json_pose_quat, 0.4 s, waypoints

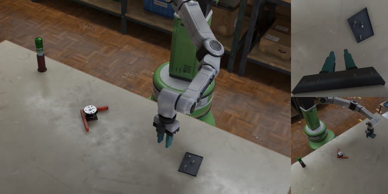R 898 181 107, 0 0 -100, 32 95 0, 30. Base. Camera 2115 514 1349, -73 -26 -63, -37 93 5
{"arm": {"position": [0.898, 0.181, 0.107], "rotation": [0.001, -0.161, -0.987, 0.000], "gripper": 0.030}, "base": [0.000, 0.000, 0.000]}

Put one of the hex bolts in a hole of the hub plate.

{"arm": {"position": [0.893, 0.228, 0.098], "rotation": [-0.002, -0.443, -0.896, 0.000]}}
